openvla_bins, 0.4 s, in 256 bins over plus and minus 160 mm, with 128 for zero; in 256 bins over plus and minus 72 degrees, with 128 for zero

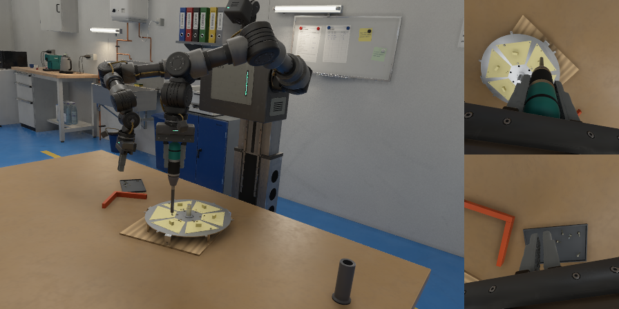R -461 56 1552, -21 96 18, -47 -26 85, 7. L -175 27 1129, -8 96 26, -99 -4 -15, 36. Base. Camera 1353, 7 -96 -26

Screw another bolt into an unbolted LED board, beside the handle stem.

139 134 137 125 190 134 20 128 157 131 128 129 128 0 128 128 128
